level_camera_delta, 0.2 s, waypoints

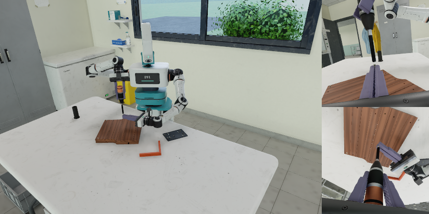R -300 612 1436, 6 84 -53, 99 0 12, 36. L -293 764 1443, -92 -1 39, 39 0 92, 2. Base. Camera 875, -2 44 90, 100 4 0

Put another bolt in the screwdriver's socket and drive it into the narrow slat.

R500504501500500500464 L500500500500500500498 B500500500
